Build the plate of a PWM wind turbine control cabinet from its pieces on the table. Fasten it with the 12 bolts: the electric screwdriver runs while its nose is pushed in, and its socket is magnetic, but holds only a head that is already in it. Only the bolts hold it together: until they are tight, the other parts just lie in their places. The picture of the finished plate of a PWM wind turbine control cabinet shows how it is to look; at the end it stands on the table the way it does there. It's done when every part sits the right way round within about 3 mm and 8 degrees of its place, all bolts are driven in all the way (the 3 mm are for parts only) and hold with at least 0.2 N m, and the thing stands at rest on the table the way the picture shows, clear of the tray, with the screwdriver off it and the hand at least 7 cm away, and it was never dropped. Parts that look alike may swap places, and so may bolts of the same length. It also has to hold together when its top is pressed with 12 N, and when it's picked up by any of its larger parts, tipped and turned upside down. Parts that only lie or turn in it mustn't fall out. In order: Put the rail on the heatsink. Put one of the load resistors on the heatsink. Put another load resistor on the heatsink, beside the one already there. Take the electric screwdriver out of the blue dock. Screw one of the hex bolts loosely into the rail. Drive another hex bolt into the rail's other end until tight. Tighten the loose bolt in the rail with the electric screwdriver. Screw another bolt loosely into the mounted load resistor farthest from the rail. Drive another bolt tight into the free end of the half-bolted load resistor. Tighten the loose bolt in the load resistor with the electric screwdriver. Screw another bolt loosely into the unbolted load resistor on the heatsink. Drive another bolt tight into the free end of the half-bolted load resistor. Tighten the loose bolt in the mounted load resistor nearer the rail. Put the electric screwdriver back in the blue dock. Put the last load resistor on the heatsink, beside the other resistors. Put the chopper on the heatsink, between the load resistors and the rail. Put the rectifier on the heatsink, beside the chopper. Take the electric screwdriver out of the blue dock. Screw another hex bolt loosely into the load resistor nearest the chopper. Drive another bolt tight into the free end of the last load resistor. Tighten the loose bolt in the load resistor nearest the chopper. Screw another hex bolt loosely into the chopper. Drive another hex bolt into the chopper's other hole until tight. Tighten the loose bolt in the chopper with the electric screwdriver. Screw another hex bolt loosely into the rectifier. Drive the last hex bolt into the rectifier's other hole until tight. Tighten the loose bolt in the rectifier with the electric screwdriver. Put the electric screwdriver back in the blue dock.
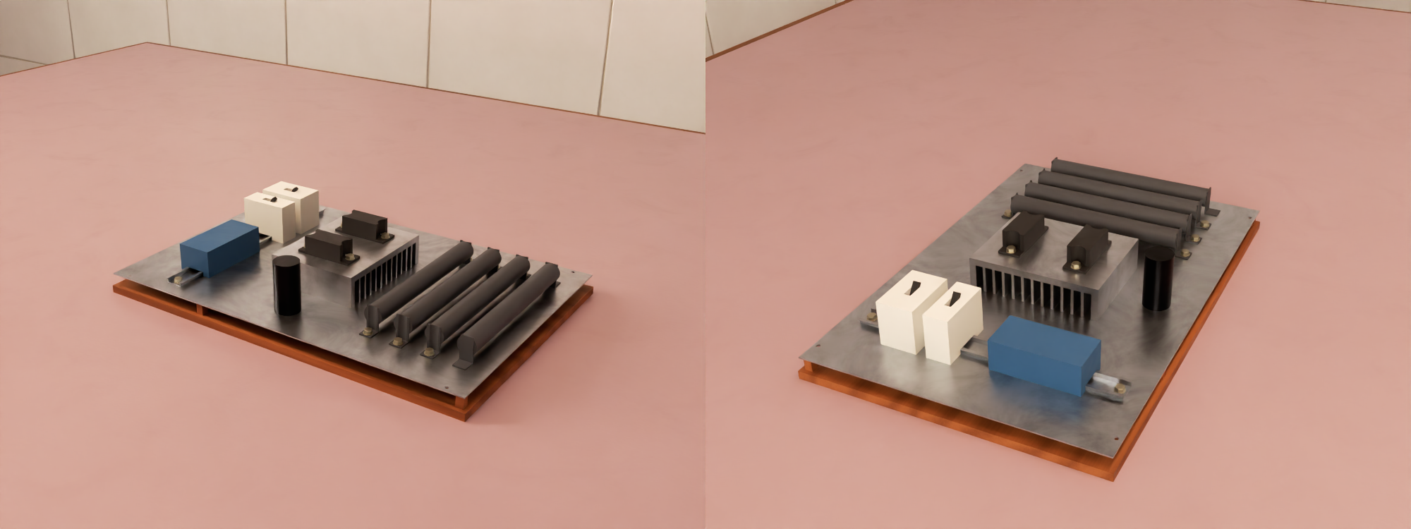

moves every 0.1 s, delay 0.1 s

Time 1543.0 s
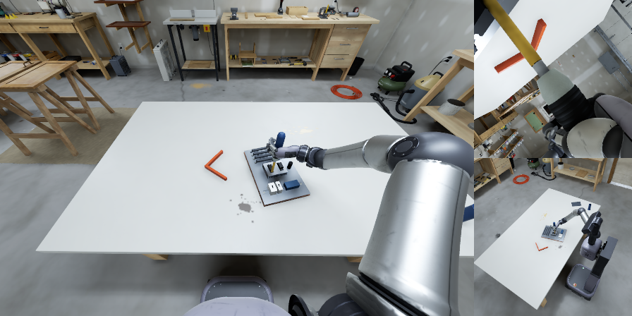C550 R539620370464508593408516463000t514555598i517560605m504532602r490544601e576553291 E500550

R500492497
R500487497
R499483496
R499483496
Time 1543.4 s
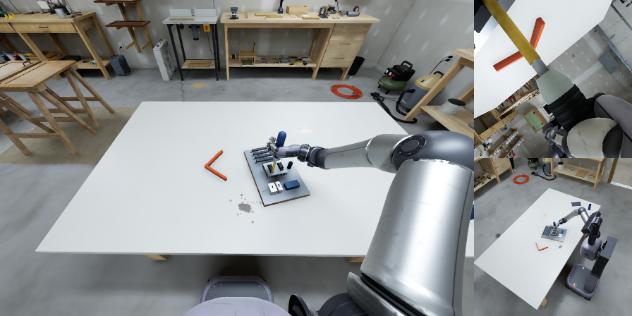C550 R539618369464507593408516463000t514555598i517560605m504532602r490544601e576552290 E500550

R499488497
R499493498
hold
R499497499
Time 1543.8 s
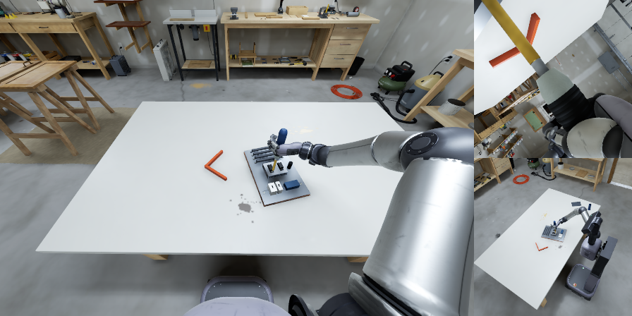C550 R539615368464507593408516463000t514555598i517560605m504532602r490544601e577549288 E500550

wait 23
Rt500510494
hold
hold
R499497499
R499492499e503497496
R499483498
